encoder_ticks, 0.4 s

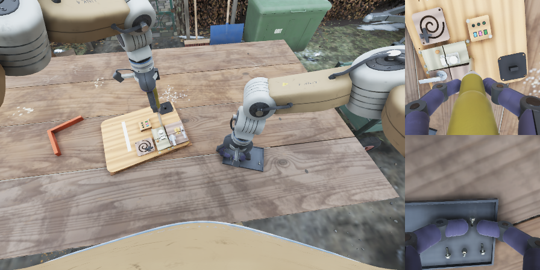R joints 84 9 -114 88 -61 -7 94, 367 -106 2, 2 6 -100, 26 96 7, 9, tips 0 -13 130, 0 12 130. L joints 102 -1 -122 48 -73 29 -26, 503 164 147, -1 2 -100, 97 23 0, 22, tips 0 19 146, 0 -20 147. Torso joints 490. Base. Head 0 57. Camera 93 0 586, 54 0 -84, 0 -100 0
3004,2151,754,3051,1357,1967,3119,9,0,-13,130,0,12,130,3214,2033,658,2600,1217,2377,1754,22,0,19,146,0,-20,147,490,0,0,2048,2047,2696

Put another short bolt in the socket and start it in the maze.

3008,2153,756,3056,1354,1969,3122,14,0,-16,130,0,14,130,3212,2035,659,2601,1219,2375,1755,7,0,-12,129,0,25,119,490,0,0,2048,2047,2696
